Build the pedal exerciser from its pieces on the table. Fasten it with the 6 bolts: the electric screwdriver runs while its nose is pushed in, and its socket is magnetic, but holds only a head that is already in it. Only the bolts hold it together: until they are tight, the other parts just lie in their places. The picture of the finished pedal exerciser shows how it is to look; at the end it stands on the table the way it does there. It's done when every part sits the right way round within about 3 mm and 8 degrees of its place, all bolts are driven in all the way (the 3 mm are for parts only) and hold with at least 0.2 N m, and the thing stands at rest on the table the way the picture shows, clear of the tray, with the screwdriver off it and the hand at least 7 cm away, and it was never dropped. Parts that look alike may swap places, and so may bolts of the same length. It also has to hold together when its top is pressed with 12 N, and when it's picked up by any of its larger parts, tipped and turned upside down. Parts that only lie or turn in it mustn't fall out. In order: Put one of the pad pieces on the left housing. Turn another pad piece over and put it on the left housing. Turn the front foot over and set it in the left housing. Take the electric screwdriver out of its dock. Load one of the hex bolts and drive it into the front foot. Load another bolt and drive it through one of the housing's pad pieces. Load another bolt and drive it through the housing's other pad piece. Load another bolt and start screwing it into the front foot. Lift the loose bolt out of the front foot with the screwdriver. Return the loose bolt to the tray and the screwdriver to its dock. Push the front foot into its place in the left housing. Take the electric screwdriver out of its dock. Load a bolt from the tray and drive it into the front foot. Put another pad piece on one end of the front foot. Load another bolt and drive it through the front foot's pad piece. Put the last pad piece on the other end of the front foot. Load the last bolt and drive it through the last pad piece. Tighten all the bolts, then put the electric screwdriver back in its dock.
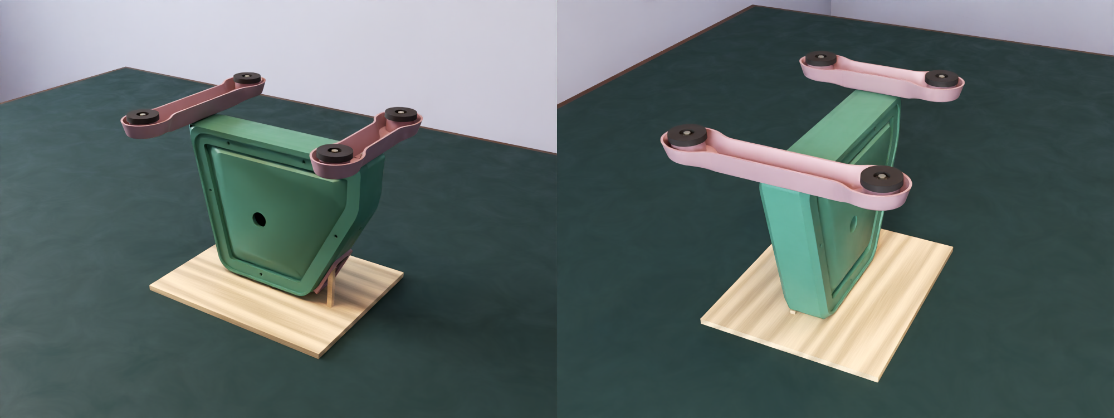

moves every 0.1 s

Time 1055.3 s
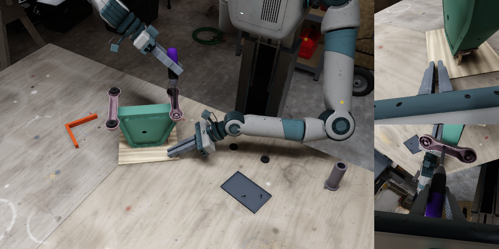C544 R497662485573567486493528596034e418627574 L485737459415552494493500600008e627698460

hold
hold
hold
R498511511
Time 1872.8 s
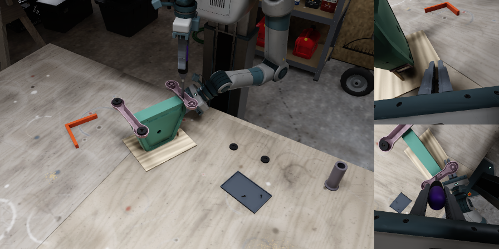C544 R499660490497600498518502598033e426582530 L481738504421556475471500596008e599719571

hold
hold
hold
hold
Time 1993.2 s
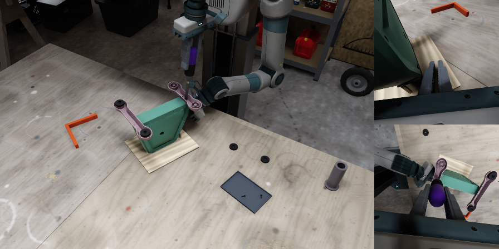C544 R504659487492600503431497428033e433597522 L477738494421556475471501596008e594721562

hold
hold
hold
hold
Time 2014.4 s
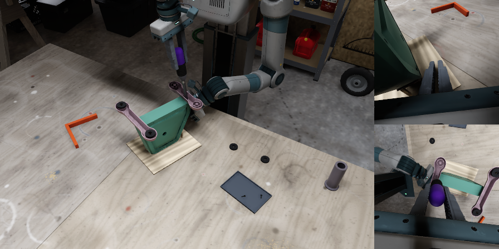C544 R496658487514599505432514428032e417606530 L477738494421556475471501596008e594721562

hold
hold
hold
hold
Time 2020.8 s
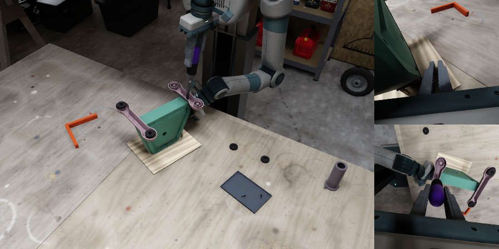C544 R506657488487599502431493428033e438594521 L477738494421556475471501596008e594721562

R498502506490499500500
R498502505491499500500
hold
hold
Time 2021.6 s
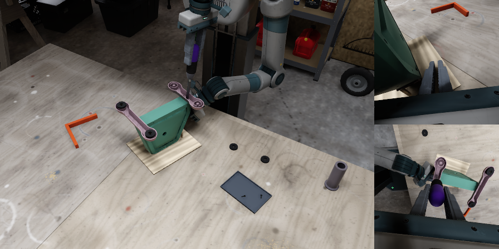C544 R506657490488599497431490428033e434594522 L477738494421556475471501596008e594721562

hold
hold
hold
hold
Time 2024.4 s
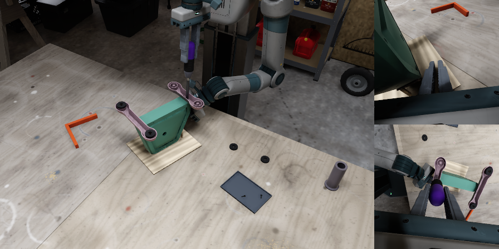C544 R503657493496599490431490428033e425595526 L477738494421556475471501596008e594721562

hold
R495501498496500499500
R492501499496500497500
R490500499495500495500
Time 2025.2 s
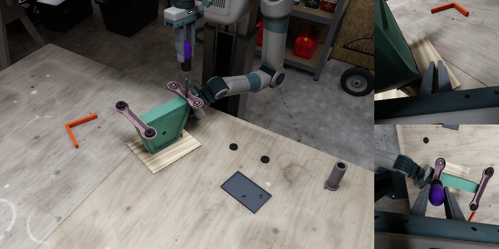C544 R500657493503599490431495428033e419598530 L477738494421556475471501596008e594721562

R489501494499499493500
R491501495
hold
hold
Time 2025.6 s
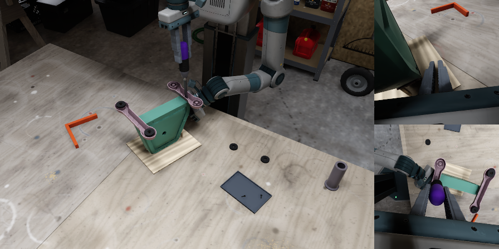C544 R499656492508599491431499427032e416600531 L477738494421556475471501596008e594721562

hold
hold
hold
hold
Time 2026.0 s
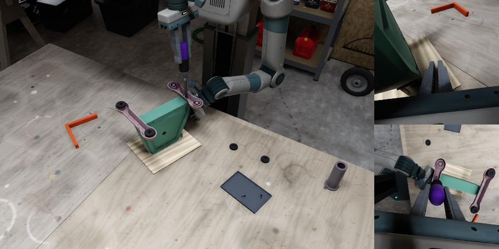C544 R498656492509599492431500427033e416601532 L477738494421556475471501596008e594721562

hold
hold
hold
hold
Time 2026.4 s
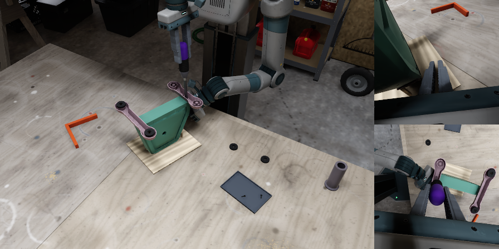C544 R498656492509599492431500427033e416601532 L477738494421556475471501596008e594721562

hold
R495501498498501499500
R493500496499501498500
R492501495500500497500
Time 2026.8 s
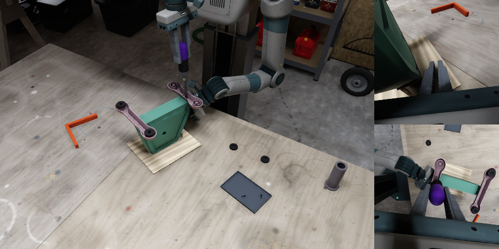C544 R498656491510599493431502428032e415601532 L477738494421556475471501596008e594721562

R492501494501500497500
R492501493501500498500
R493502493502500498500
R494502494
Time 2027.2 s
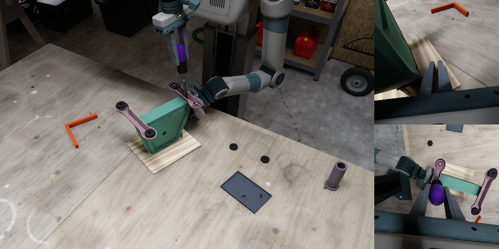C544 R497657490514599497432507427032e414603532 L477738494421556475471501596008e594721562

hold
hold
hold
hold
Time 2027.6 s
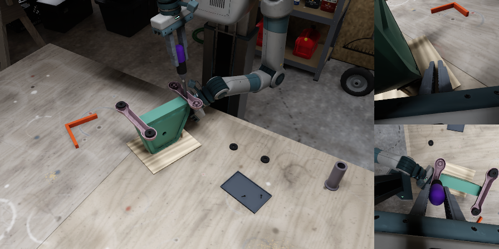C544 R496657489515599498432509427033e414604532 L477738494421556475471500596008e594721562

hold
hold
hold
hold
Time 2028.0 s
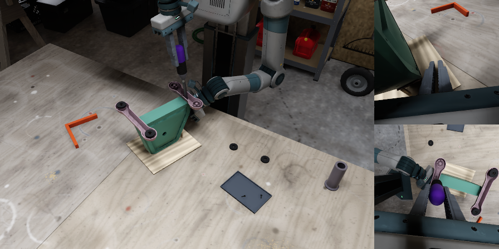C544 R496657489514599498432509427033e414604532 L477738494421556475471500596008e594721562

R497500500
hold
hold
hold
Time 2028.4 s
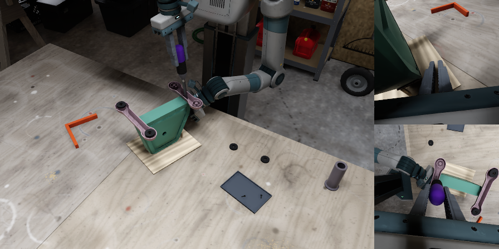C544 R496657489514599499432509427033e414604532 L477738494421556475471501596008e594721562

hold
hold
hold
hold
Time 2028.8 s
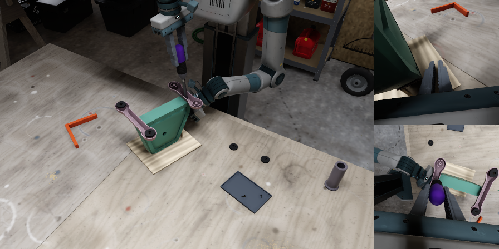C544 R496657489514599499432509427033e414604532 L477738494421556475471501596008e594721562

hold
hold
R498502500
R498501500
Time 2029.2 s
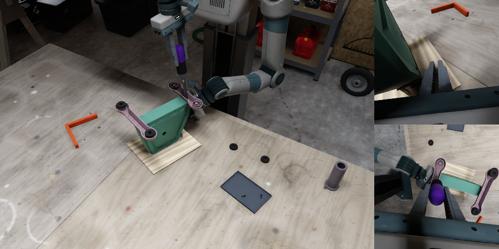C544 R496657489514599499432509427033e414604532 L477738494421556475471501596008e594721562

hold
hold
hold
hold
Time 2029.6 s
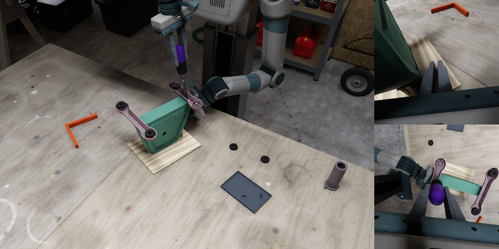C544 R496657489514599499432509427033e414604532 L477738494421556475471500596008e594721562

hold
hold
hold
hold
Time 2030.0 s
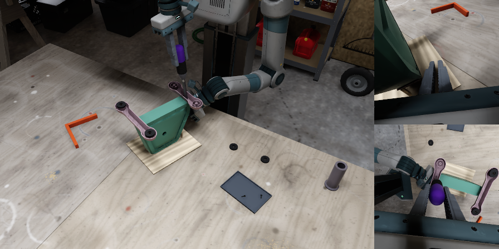C544 R496657489514599499432509427033e414604532 L477738494421556475471501596008e594721562

hold
hold
hold
hold
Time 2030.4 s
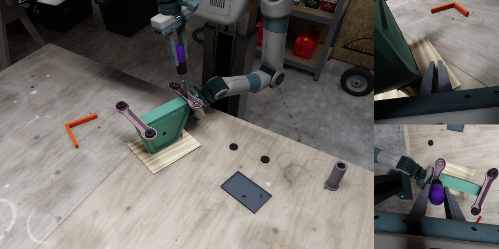C544 R496657489514599498432509427033e414604532 L477738494421556475471500596008e594721562

hold
hold
hold
hold
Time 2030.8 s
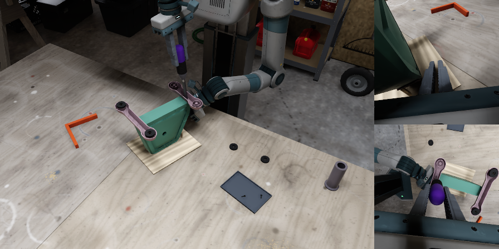C544 R496657489514599499432509427033e414604532 L477738494421556475471501596008e594721562

hold
hold
hold
hold
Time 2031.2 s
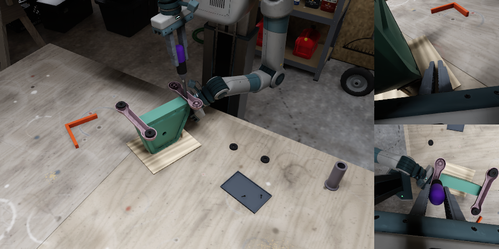C544 R496657489514599499432509427033e414604532 L477738494421556475471501596008e594721562

hold
hold
hold
hold
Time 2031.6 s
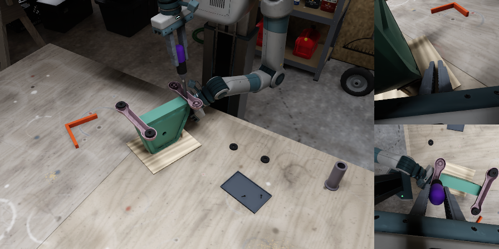C544 R496657489514599499432509427033e414604532 L477738494421556475471501596008e594721562

hold
hold
hold
hold
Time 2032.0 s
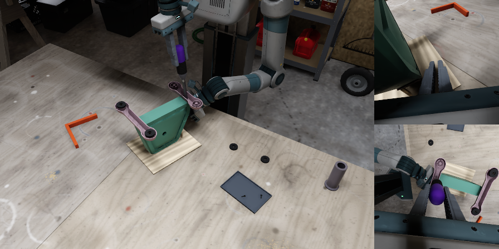C544 R496657489514599499432509427033e415604532 L477738494421556475471501596008e594721562

hold
hold
hold
hold
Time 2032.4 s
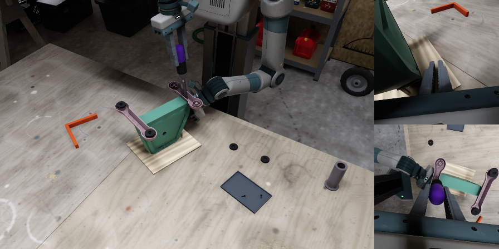C544 R496657489514599499432509428033e414604532 L477738494421556475471501596008e594721562

hold
hold
hold
hold
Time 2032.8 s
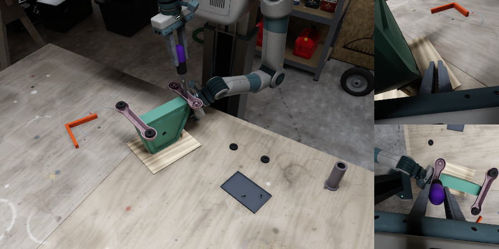C544 R496657489514599499432509427033e414604532 L477738494421556475471501596008e594721562

hold
hold
hold
hold
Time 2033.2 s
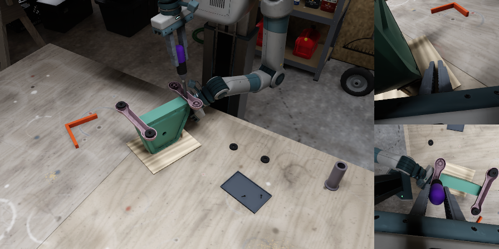C544 R496657489514599499432509427033e414604532 L477738494421556475471501596008e594721562

hold
hold
hold
hold
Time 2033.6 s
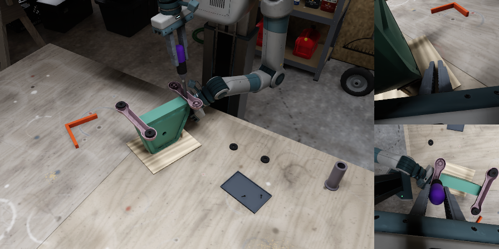C544 R496656489514599499432509427033e414604532 L477738494421556475471501596008e594721562

hold
hold
hold
R499501500497501501500
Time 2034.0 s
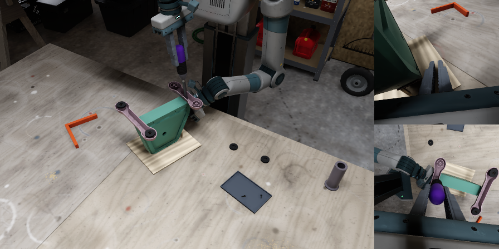C544 R496657489514599498432508427033e414604532 L477738494421556475471500596008e594721562

R503502501498501503500
R507500501499501506500
R509499500500500508500
R511499499500500509500
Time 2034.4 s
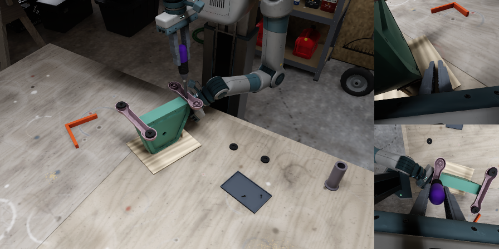C544 R498656489509600498431505428033e418602530 L477738494421556475471501596008e594721562

R512499498501500509500
R512499498501500509500
hold
hold
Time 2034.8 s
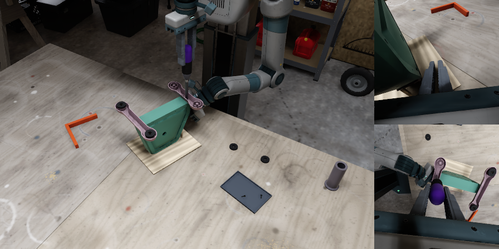C544 R501656489501600500431500428032e425598526 L477738494421556475471501596008e594721562

hold
hold
R499500500
hold
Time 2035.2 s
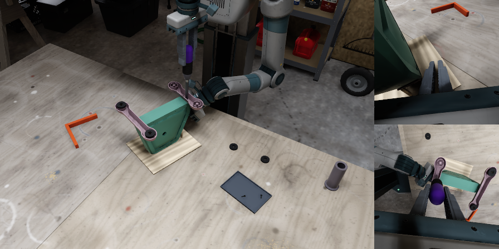C544 R502656489499600501431500428033e427597525 L477738494421556475471500596008e594721562

hold
hold
hold
hold
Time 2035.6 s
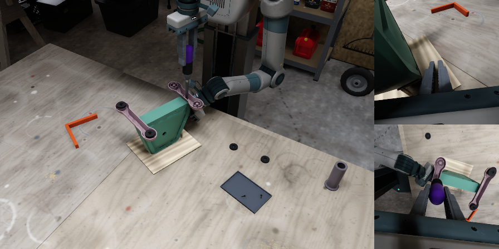C544 R502656489499600501431500428033e427597525 L477738494421556475471500596008e594721562

hold
hold
hold
hold
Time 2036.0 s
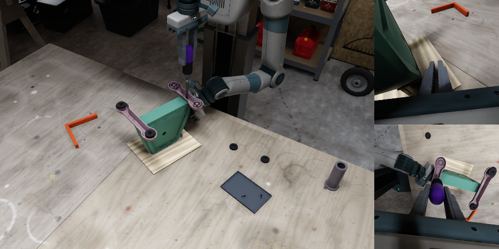C544 R502656489498600501431500428033e427597525 L477738494421556475471500596008e594721562

hold
hold
hold
hold
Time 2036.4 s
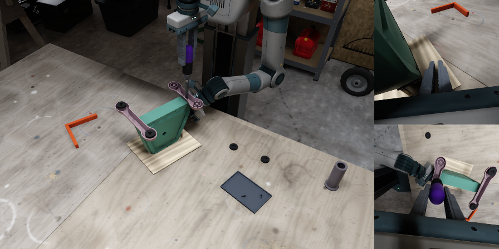C544 R501656489498600502431500428032e427597525 L477738494421556475471500596008e594721562

hold
hold
hold
hold
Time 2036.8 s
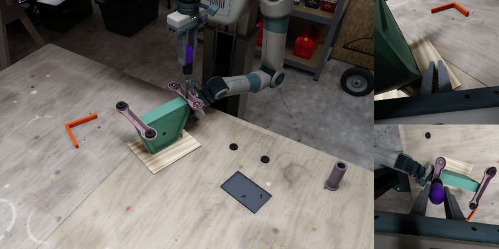C544 R502656489498600501431500428033e427597525 L477738494421556475471501596008e594721562

hold
hold
R500502499498500498540
R500502499498500498540
